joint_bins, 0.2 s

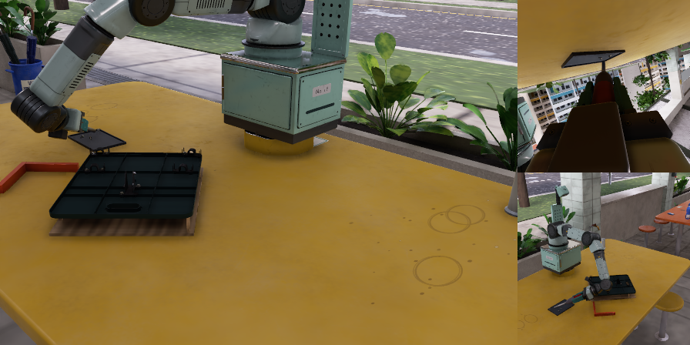R joints 4 82 -20 63 -30 80 -34, 423 -313 75, -68 -60 -43, 63 -77 9, 35. Camera 1030 854 479, -69 -61 -39, -67 74 2

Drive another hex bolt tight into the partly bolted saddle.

128 128 128 129 127 127 127 69
